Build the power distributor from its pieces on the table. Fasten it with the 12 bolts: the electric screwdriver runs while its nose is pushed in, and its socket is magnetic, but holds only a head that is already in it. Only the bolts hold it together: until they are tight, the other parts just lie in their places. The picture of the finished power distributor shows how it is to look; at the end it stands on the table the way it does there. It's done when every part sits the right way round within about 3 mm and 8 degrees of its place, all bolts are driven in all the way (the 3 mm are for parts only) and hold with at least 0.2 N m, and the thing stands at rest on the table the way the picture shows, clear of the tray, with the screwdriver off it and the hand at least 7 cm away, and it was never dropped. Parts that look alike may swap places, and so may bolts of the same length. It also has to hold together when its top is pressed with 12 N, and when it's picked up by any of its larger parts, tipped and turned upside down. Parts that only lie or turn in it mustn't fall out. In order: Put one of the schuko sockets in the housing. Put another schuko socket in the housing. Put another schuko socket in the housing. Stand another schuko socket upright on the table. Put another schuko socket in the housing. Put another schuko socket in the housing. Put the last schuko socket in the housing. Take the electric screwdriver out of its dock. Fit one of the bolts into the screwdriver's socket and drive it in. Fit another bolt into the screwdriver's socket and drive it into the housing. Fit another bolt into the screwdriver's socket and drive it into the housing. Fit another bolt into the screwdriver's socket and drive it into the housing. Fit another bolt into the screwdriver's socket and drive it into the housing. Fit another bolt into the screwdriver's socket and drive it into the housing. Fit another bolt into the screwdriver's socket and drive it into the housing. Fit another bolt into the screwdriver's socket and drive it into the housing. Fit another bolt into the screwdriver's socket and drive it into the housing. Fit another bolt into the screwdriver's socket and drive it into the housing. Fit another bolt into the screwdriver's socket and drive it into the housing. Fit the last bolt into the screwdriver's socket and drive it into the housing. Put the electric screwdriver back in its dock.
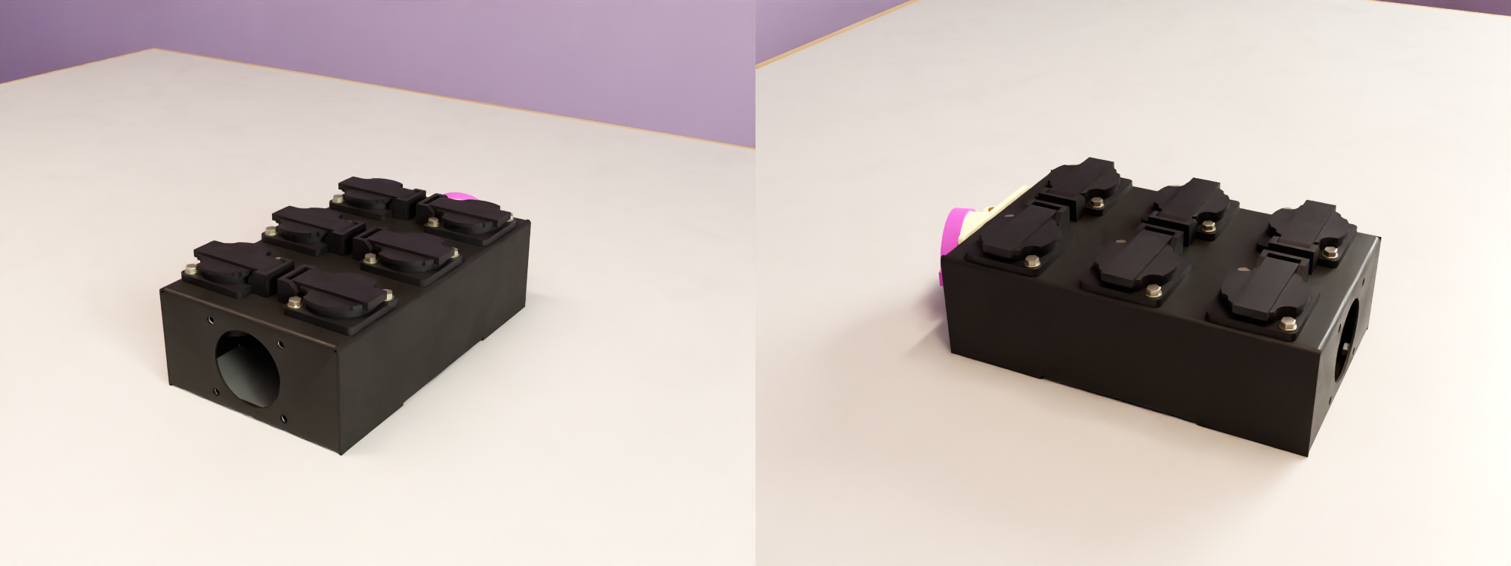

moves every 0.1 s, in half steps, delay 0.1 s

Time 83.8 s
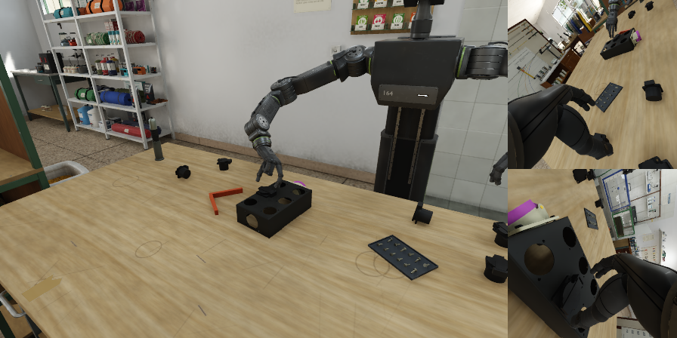C525 R507619474471587461573494432071t513498605i520581605m505581605r491534555l482534549e531563570 L660600417490600500599510511064t513499604i520422605m505423605r492467555l482468550e747538455

L563602516500510480500
L547588510499508486500
L529572506
L512546503
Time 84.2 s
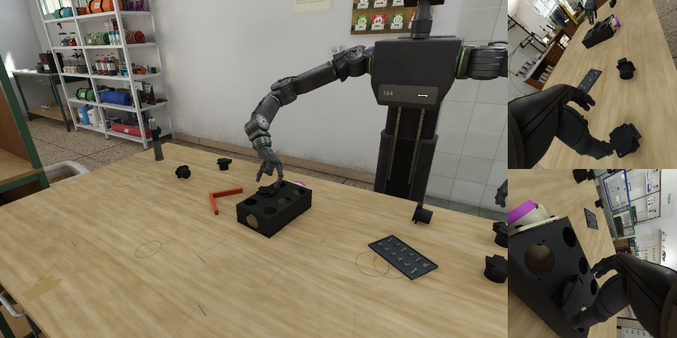C525 R507619474471587461573494432071t513498605i520581605m505581605r491534555l482534549e531563570 L669616419499600500600501506064t513499604i520422605m505423605r492467555l482468550e747539455

hold
hold
hold
hold
hold
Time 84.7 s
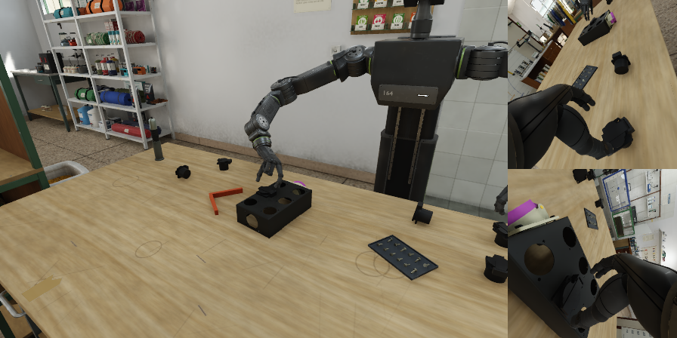C525 R507619474471587461573494432071t513498605i520581605m505581605r491534555l482534549e531563570 L669619419500600500600500506064t513499604i520422605m505423605r492467555l482468550e746539454

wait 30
L501510502
L502526499502502499500
L503544498502504499500
L505558496502506499500
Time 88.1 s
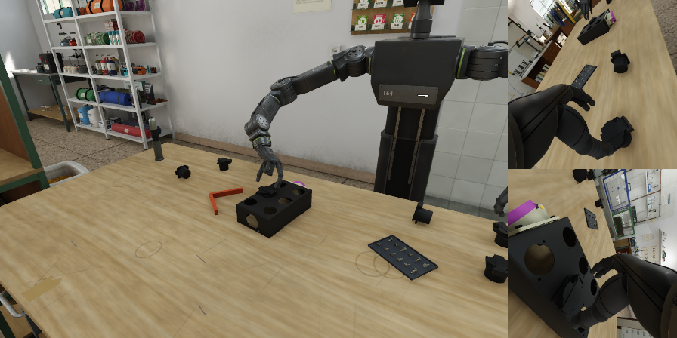C525 R507619474471587461573494432071t513498605i520581605m505581605r491534555l482534549e531563570 L669623418500600501600500505064t513499604i520422605m505423605r492467555l482468550e744540452

L505558496
L503550500500504500500
L502542503
L502536503
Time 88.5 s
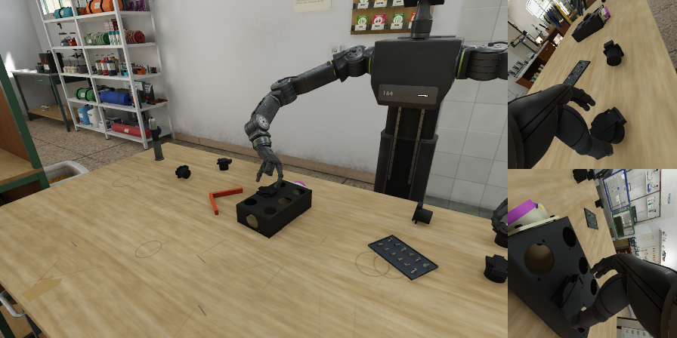C525 R507619474471587461573494432071t513498605i520581605m505581605r491534555l482534549e531563570 L670633418500600502600500502064t513499604i520422605m505423605r492467555l482468550e740542448

L503526500
hold
L501506502
hold
